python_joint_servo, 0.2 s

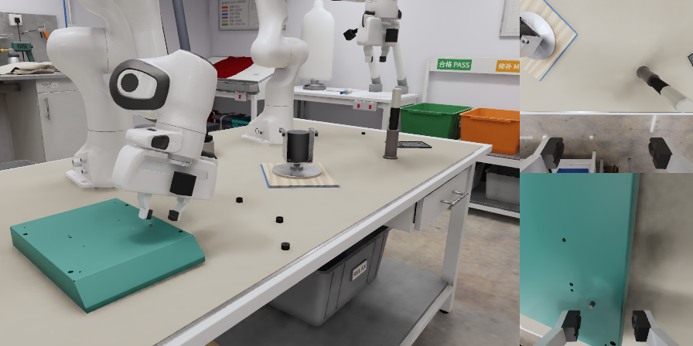R joints -25 17 3 144 -57 22 36, 475 -523 61, -3 -32 -95, 6 94 -32, 48. L joints 7 -18 6 139 2 59 11, 489 261 325, 0 0 -100, 0 100 0, 80. Camera 1067 -962 345, -61 74 -28, 77 64 2
right.servo_j([-0.437, 0.299, 0.049, 2.519, -1.003, 0.391, 0.627])
right.gripper.move(0.048)
left.servo_j([0.122, -0.315, 0.099, 2.428, 0.036, 1.027, 0.198])
left.gripper.move(0.080)

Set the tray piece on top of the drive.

right.servo_j([-0.430, 0.329, 0.030, 2.506, -1.037, 0.376, 0.661])
